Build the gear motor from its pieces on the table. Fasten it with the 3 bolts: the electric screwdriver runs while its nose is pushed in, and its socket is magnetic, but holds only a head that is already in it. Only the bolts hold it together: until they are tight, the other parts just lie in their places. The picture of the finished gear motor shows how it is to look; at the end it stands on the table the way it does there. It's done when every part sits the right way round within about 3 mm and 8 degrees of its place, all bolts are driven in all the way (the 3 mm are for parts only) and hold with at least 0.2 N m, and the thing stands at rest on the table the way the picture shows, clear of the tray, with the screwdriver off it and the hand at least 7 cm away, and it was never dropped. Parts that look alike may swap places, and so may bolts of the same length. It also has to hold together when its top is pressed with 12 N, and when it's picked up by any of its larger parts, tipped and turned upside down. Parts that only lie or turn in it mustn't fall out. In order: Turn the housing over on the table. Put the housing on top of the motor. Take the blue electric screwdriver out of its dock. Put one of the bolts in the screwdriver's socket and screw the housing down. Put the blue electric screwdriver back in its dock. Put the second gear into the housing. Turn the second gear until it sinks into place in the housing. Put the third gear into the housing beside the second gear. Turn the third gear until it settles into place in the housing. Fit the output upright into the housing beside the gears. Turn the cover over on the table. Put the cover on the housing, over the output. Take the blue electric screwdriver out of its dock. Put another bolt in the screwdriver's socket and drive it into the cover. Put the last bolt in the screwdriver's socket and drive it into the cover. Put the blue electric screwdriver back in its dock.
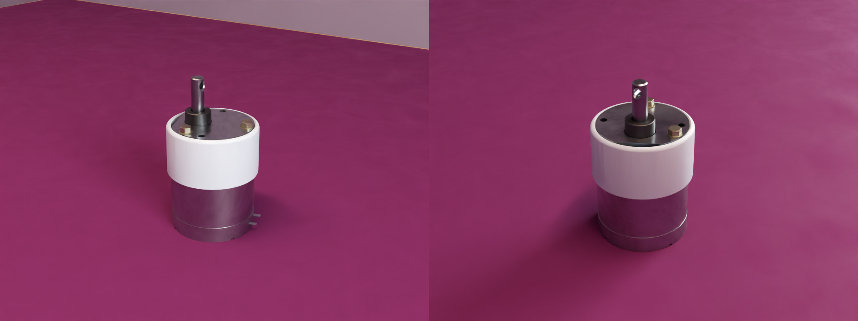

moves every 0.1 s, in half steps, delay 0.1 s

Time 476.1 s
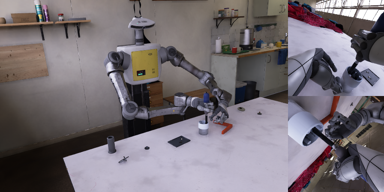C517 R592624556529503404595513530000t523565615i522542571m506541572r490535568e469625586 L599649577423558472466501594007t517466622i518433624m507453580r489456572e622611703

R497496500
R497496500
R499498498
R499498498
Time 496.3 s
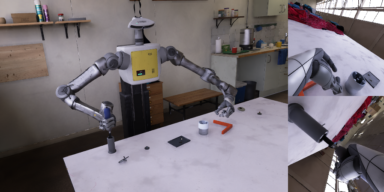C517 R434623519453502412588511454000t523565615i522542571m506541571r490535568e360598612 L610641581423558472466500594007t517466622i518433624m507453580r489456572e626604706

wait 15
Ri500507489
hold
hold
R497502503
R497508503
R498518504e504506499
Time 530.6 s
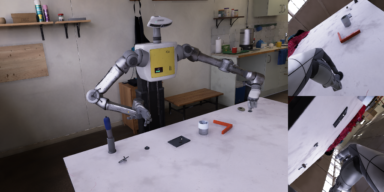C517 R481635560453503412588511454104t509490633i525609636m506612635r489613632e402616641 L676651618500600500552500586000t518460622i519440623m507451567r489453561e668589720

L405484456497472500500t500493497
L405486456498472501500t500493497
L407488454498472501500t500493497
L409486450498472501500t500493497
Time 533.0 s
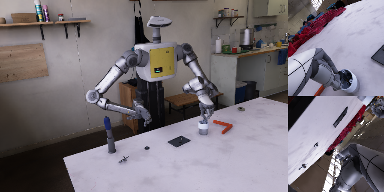C517 R481635560453503412588511454104t509490633i525609636m506612635r489613632e402616641 L585642570501600499461501592000t518459623i519441623m507451567r489453561e619626664

Lt500493497
Lt500493497
Lt500493497
Lt500493497
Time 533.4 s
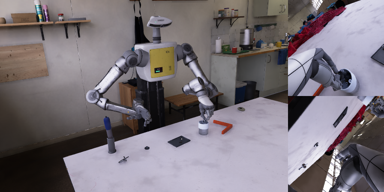C517 R481635560453503412588511454104t509490633i525609636m506612635r489613632e402616641 L585643570501600499461501592000t518459623i520441623m507451567r489453561e619626664

Lt500492497
Lt501492497
Lt501492497
Lt501492497
Lt501492497
Lt501492497
Lt501492497
Lt501492497
Lt501492497
Lt501492497
Lt501492497
Lt501492497
Lt501492497
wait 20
L500500503
L500502503
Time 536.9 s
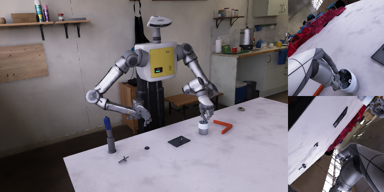C517 R481635560453503412588511454104t509490633i525609636m506612635r489613632e402616641 L585643570501600499461501592000t518459623i520441624m507451567r489453561e619626664

L501504504500498500500
L503504503t502492497e504498499
L503502503t502492497
L503502503t502492497
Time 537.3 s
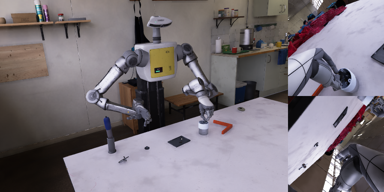C517 R481635560453503412588511454104t509490633i525609636m506612635r489613632e402616641 L585644570501600499460501592000t518459623i520441624m507451567r489453561e619626664

Lt502492497
L501500502t502492497
L501500502t502492497
Lt502492497
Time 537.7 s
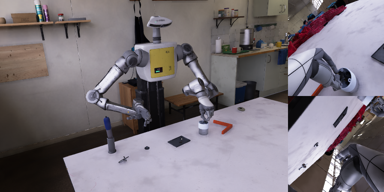C517 R481635560453503412588511454104t509490633i525609636m506612635r489613632e402616641 L586644570501600499460501592000t518459623i520441624m507451567r489453561e620626664

Lt503492497
Lt503492497
L500498503t503492497
Lt503492497
L498500501t503492497
Lt503492497
Lt503492497
Lt503492497
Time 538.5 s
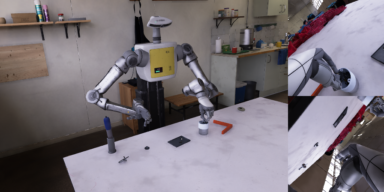C517 R481635560453503412588511454104t509490633i525609636m506612635r489613632e402616641 L585644570501600499460501592000t518459623i520441624m507451567r489453561e619626664

L503498503t503492497
Lt503492497
L501500504t503492497
Lt503492497
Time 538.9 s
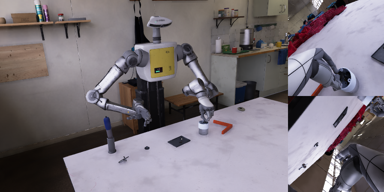C517 R481635560453503412588511454104t509490633i525609636m506612635r489613632e402616641 L586644570501600499460501592000t518459623i520441624m507451567r489453561e619626664

L498500504t503492497
Lt503492497
L498502501t503492497
Lt503492497
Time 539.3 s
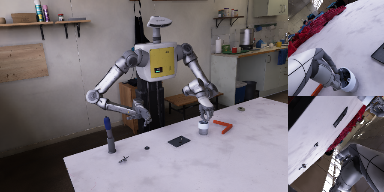C517 R481635560453503412588511454104t509490633i525609636m506612635r489613632e402616641 L585644570501600499460501592000t518459623i520441623m507451567r489453561e619627665

L501502502t503492497
L504502502t503492497
L504504502t503492497
Lt503492497
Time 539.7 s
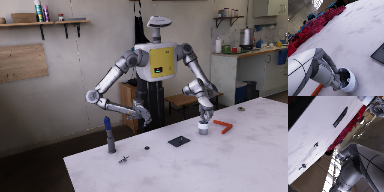C517 R481635560453503412588511454104t509490633i525609636m506612635r489613632e402616641 L585645570501600499460501592000t518459622i520441623m507451567r489453561e619627664

Lt503492497
Lt503492497
Lt504492497
Lt504492497
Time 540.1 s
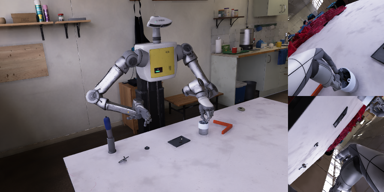C517 R481635560453503412588511454104t509490633i525609636m506612635r489613632e402616641 L585645570501600499460501592000t518459622i520441623m507451567r489453561e619627665

Lt504492497
Lt504492497
Lt504492497
L503502503t504492497
L503498503t504492497
L503496503t504492497
L501494504t504492497
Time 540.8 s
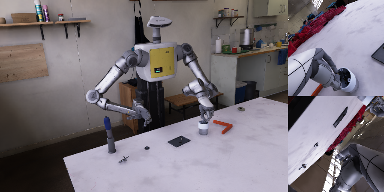C517 R481635560453503412588511454104t509490633i525609636m506612635r489613632e402616641 L586645570501600499460501592000t518459622i520441623m507451567r489453561e619627665

L501492504t504492497i500507496
L500492503t504492497
L501494502t504492497
Lt504492497i501507497
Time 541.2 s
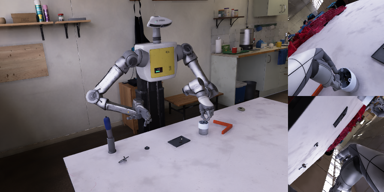C517 R481635560453503412588511454104t509490633i525609636m506612635r489613632e402616641 L586644571501600499460501592000t518459622i519441623m507451567r489453561e619626664

Lt504492497
Lt504492497
Lt504492497
Lt504492497
Lt504492497
Lt504492497
Lt504492497
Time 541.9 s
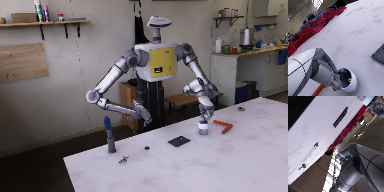C517 R481635560453503412588511454104t509490633i525609636m506612635r489613632e402616641 L586643570501600499460501592000t518459623i519441624m507451567r489453561e619626664

Lt504492497
Lt504492497
Lt504492497
Lt504492497
Lt504492497
Lt504492497
Lt504492497
Lt504492497
Lt504492497
Lt504493497
Lt504493497
Lt504493497
Lt504492497
Lt504492497i501507496
Lt504493497
Lt504493497
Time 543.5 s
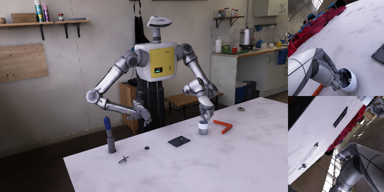C517 R481635560453503412588511454104t509490633i525609636m506612635r489613632e402616641 L586644570501600499460501592000t518459623i519441624m507451567r489453561e619626664

Lt504493497
Lt504493497
Lt504493497
Lt504493497
Lt504493497
Lt504493497
Lt504493497
Lt504493497
Lt504492497
Lt504492497
Lt504493497
Lt504493497
Lt504493497
L500498503500496500500t504493497
L500500503500492500500t504493497
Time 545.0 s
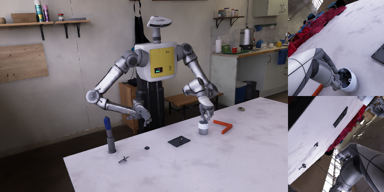C517 R481635560453503412588511454104t509490633i525609636m506612635r489613632e402616641 L586644570501600499460501592000t518459623i519441623m507451567r489453561e619626664

L498500501498490501500t504493497
L498500501500492500500t504493497
L501500502500494500500t504493497
L501502502t504493497
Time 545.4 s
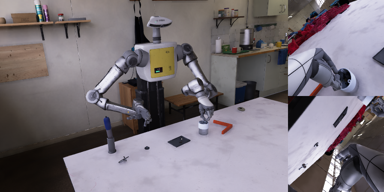C517 R481635560453503412588511454104t509490633i525609636m506612635r489613632e402616641 L585644570501600499455501589000t518459623i519441623m507451567r489453561e617627664

L503502503t504493497
Lt504493497
L501498504t504493497
Lt504493497
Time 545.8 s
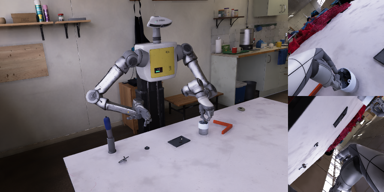C517 R481635560453503412588511454104t509490633i525609636m506612635r489613632e402616641 L586644570501600499453501588000t518459622i519441623m507451567r489453561e617627664

Lt504493497
L500500503t504493497
L498500501t504493497
Lt504493497
L500498500t504493497
